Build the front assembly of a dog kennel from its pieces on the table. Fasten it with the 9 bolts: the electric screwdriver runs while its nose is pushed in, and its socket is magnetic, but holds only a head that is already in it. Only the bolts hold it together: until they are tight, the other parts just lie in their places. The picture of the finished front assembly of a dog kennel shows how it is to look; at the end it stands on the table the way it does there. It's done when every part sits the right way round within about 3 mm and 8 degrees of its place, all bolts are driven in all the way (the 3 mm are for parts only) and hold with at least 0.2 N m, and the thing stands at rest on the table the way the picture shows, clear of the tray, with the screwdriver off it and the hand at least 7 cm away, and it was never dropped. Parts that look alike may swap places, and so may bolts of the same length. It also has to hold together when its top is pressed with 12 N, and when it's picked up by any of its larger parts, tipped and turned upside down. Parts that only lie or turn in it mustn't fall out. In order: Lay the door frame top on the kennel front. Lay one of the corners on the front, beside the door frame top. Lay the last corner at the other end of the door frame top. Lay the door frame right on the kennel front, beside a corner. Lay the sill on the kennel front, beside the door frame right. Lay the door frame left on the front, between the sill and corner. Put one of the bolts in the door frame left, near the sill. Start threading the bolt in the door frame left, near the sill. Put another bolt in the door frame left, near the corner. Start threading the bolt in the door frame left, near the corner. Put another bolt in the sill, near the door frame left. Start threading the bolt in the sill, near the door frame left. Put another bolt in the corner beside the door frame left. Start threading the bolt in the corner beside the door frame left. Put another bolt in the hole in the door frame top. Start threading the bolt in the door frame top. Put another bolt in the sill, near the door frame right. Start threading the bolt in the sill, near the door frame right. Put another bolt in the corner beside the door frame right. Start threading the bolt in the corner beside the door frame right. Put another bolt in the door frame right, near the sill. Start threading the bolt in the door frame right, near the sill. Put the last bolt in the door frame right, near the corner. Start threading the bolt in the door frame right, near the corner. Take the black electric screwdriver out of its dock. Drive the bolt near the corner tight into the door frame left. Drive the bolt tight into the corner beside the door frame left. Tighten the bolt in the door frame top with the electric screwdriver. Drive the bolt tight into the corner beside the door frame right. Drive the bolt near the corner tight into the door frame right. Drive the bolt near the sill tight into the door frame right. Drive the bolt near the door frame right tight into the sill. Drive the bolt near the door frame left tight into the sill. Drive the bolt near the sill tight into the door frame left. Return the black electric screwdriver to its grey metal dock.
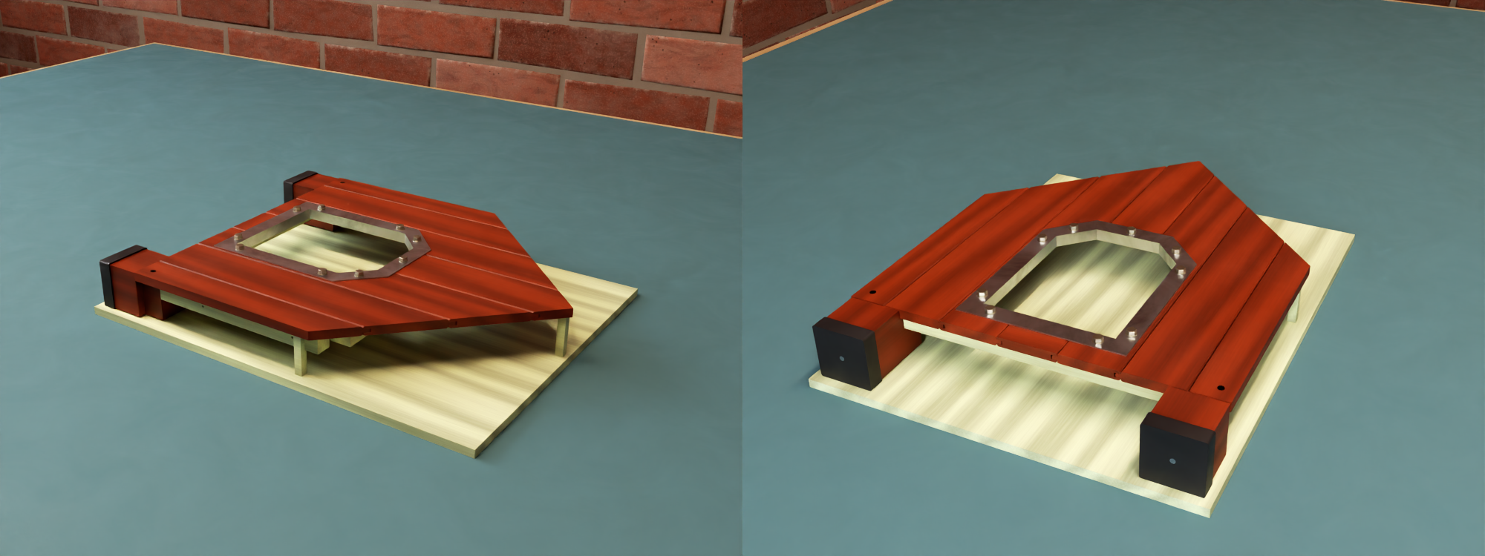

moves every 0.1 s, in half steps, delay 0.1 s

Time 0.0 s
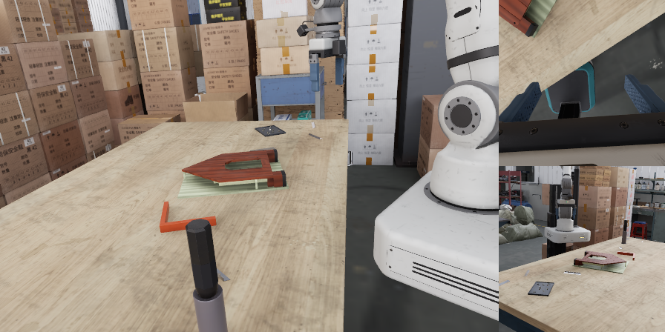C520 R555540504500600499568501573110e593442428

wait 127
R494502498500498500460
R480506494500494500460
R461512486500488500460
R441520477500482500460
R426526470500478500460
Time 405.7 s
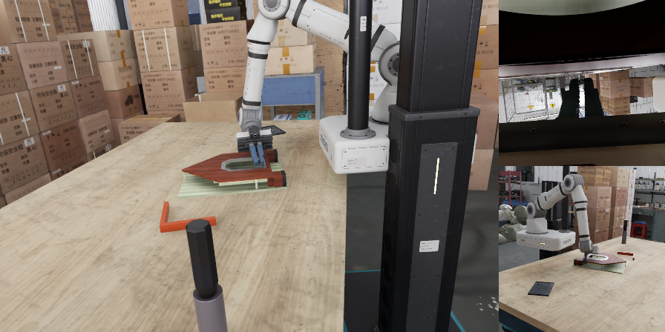C520 R504591501511540409599500512006e525480543

hold
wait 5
R498500499
R498502499
R498504499
R500502500
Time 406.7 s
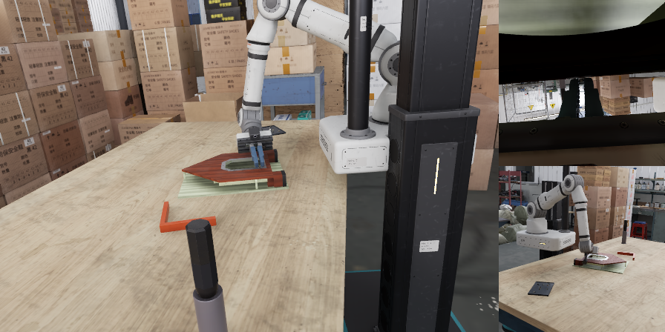C520 R504592501511540409599500512006e525480543

hold
hold
hold
hold
hold
hold
hold
hold
hold
R501502503
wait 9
R500500500500500500505
hold
hold
hold
hold
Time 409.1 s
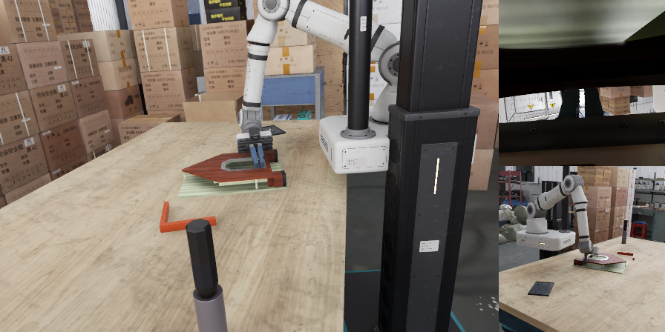C520 R504592501511539409599500512006e525481544

hold
hold
hold
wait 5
R502496501
R502490501503498499500
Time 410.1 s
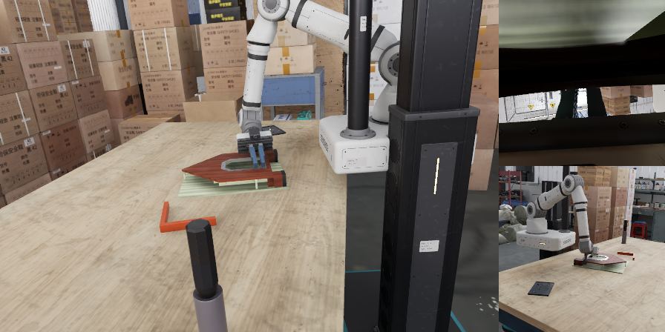C520 R504592501511540409599500512011e525480544

R509488497509492501503
R523488491517482504500
R537490491527468511500
R546494497536456515500
R544498506541450521500
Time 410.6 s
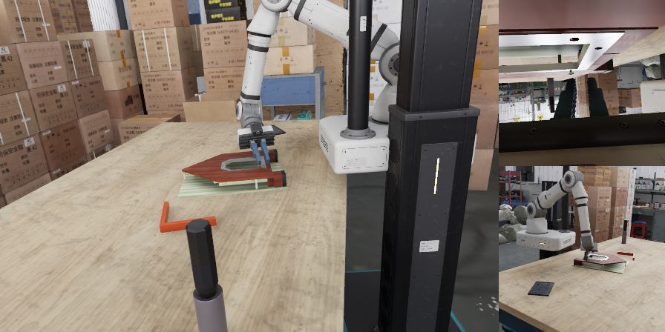C520 R509590500521550416597502525014e527473538

R537500513544446525500
R525500517541444528500
R512502518538444530500
R498504518534444535500
R484504516530444537500
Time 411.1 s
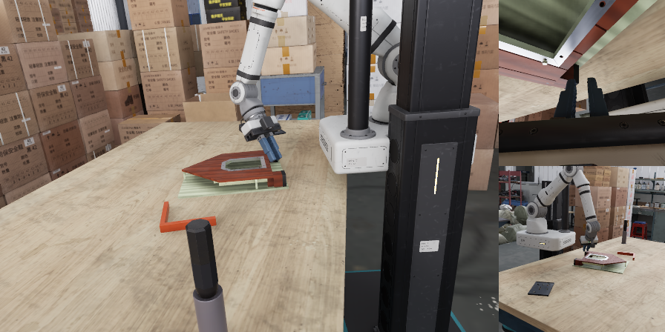C520 R517590504536584460569505572014e537456520

R472502510529444539500
R462502503525444541500
R457502493521446541500
R456502483516452537500
R463504480510462528500
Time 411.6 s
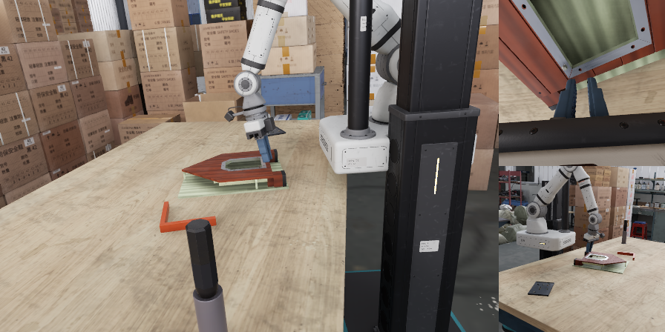C520 R509591505516599493528503596014e543450510

R478506485507474519500
R490506493503486509500
R495502497
hold
hold
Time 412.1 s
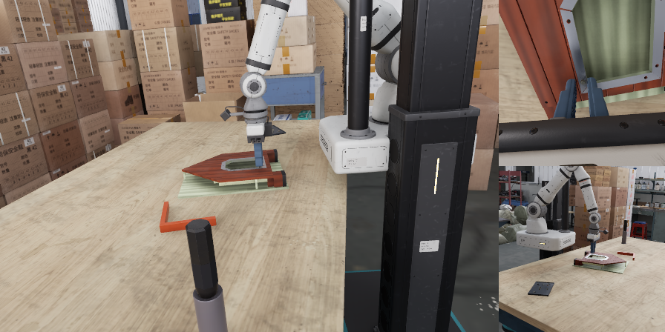C520 R504592502501600500507500600014e544450505

hold
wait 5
R501500503500492500500
R501500503500478500500
R501500503500462500500
R500500500500446500500
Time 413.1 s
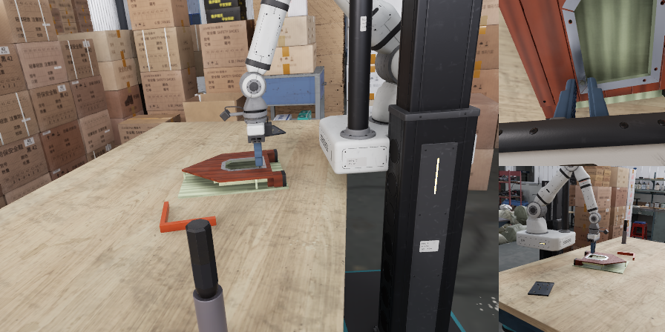C520 R504592502501600500496500600014e544450505

R500498500500434500500
R500498500500428500500
R499500502500428500500
R500500500500428500500
R500500500500426500500
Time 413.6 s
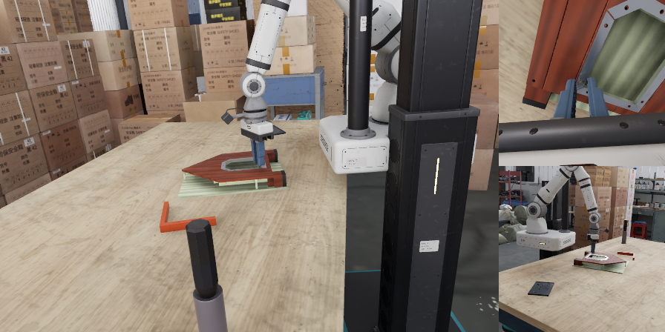C520 R503592502501600500445500583014e544450505

R500500500500426500500
R500500500500428500500
R500500500500428500500
R500500500500428500500
R500500500500428500500
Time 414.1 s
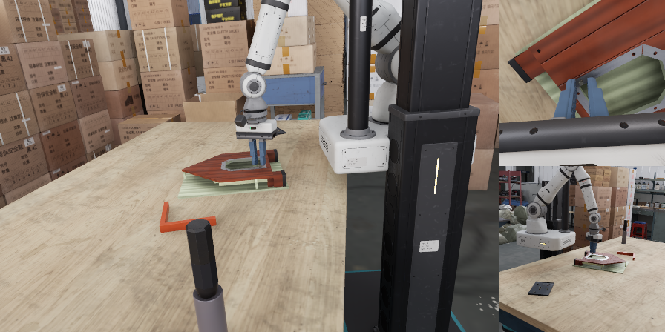C520 R503592502501600501403500524014e544450505

R500500500500426500500
R500498500500426500500
R500498500500428500500
R500500500500428500500
R502500501500428500500
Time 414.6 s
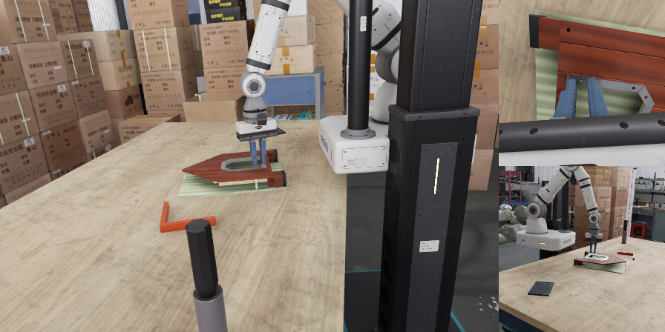C520 R503592502500600501406500465014e544450505

R502500501501426498500
R500498500500426500500
R500500500500428500500
R499500502500430500500
R500502500500432500500
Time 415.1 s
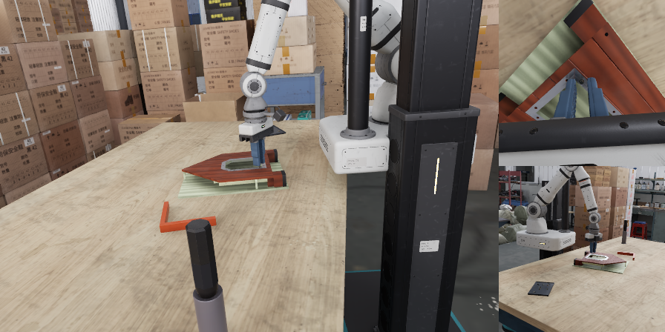C520 R504592502500600501454501411014e544450505

R500502500500442500500
R500502500500458500500
R500502500500476500500
hold
hold
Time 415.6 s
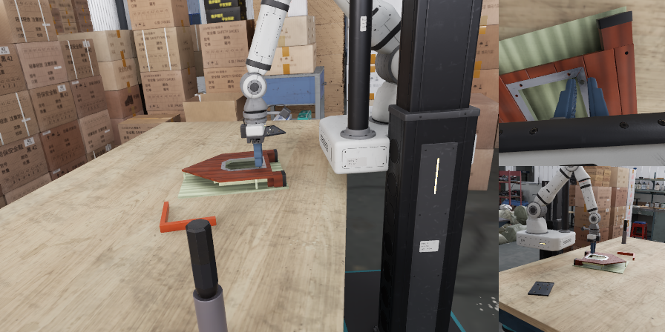C520 R504592502500600501492501400014e544450505

hold
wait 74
R500504500
R500506500499498497500
R500506500
R502504501500500500500
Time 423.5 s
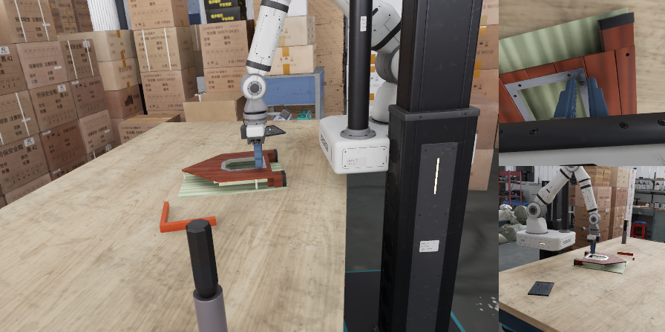C520 R504593502500600501493501400014e543451505

R502504501
hold
hold
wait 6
R498498499
hold
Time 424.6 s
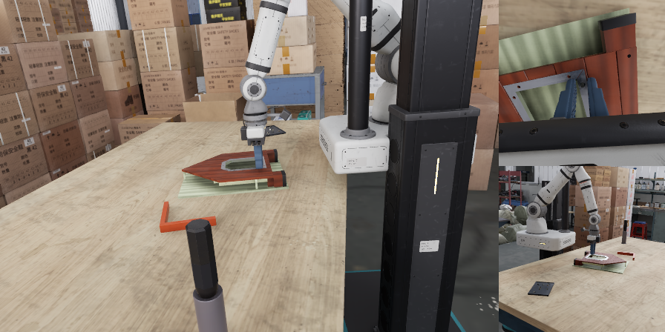C520 R504594502500600501493501400014e542451505

hold
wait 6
R501502498
R503502499
hold
hold
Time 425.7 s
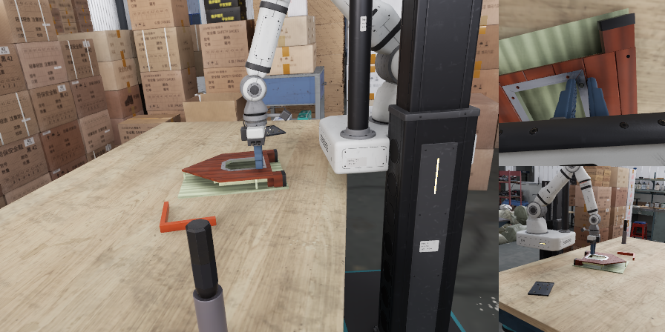C520 R504594502500600501493501400014e542451505

R500500500
hold
hold
hold
R500500500500500500486
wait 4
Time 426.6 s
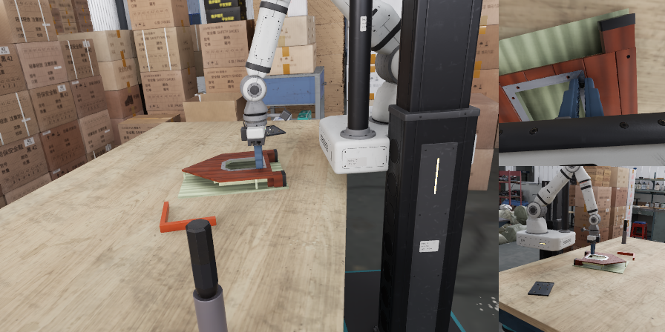C520 R504594502500600501493501400006e542451505

hold
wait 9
R500500500497508501500
R500502500494520501500
R500502500493548503500
R499502502496580502500
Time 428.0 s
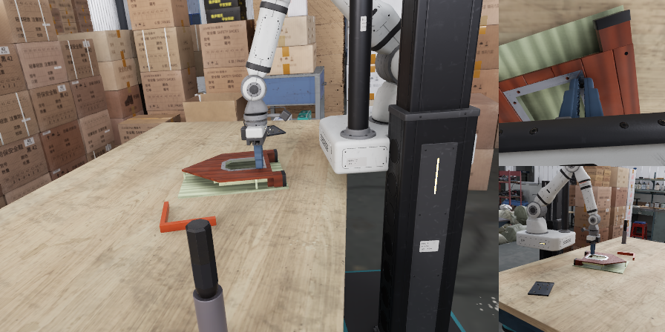C520 R504594502500600498482498402006e542451506

R499502502500600500500
R500502500502608501500
R500502500502610501500
R500502500500608500500
R500502500500608500500
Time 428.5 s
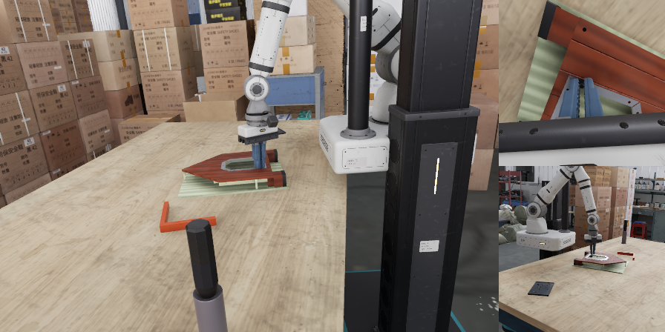C520 R504594502497600499411497455006e543451506

R499502502500608500500
R497502501500608500500
R497502501500608500500
R497502501500608500500
R497502501502608501500
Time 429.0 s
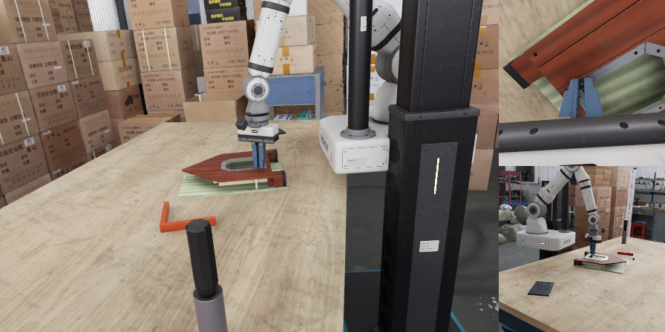C520 R504594502498600502419497558006e543451505

R497502501502608501500
R496502502502608501500
R496500502500608500500
R496500502500608500500
R498500503502608501500
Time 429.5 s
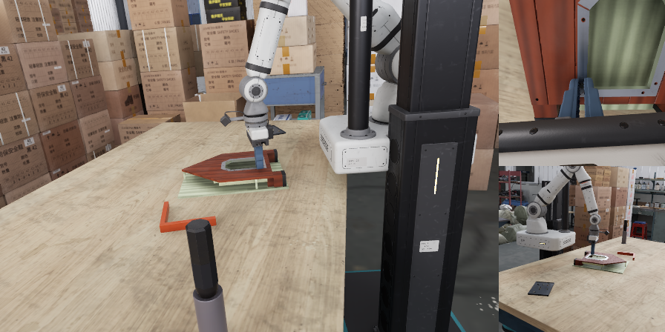C520 R504594502502600503494497600006e542451504

R499500502502608501500
R499500502502608501500
R499500502501610503500
R499500502502610501500
R500500500502608501500
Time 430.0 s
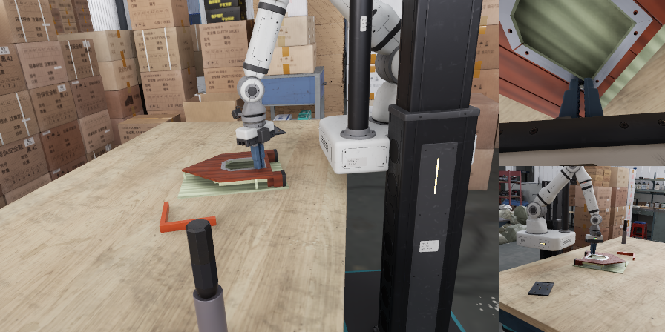C520 R504594502504600501580496560006e541452505

R500500500502606501500
R502500501502608501500
R502500501502608501500
R502500501503608499500
R502500501501608498500
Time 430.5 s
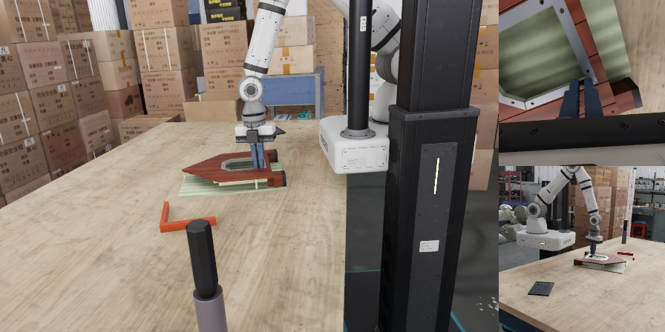C520 R504594502503600498594497466006e541452506

R502500501501608498500
R502500501503606499500
R502500501503606499500
R502500501501580498500
R503500499501540498500
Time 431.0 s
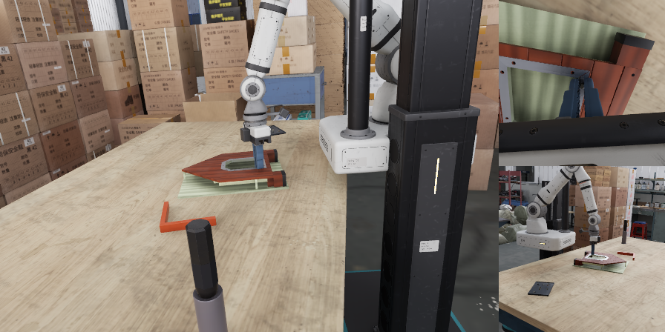C520 R504594502500600497526497403006e542451507

hold
hold
hold
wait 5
R502500501501492498515
R500500500506480499508
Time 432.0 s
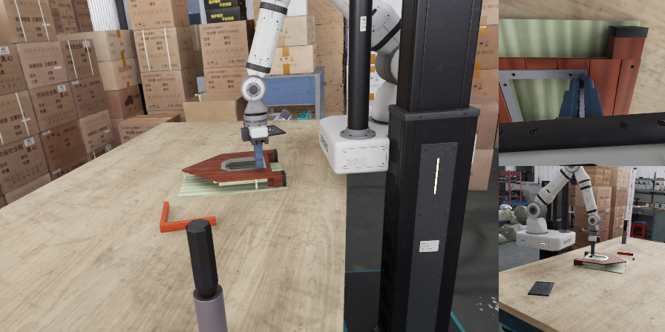C520 R504594502500600497516497401006e542451506

R499500502506478499500
hold
hold
R500498500
hold
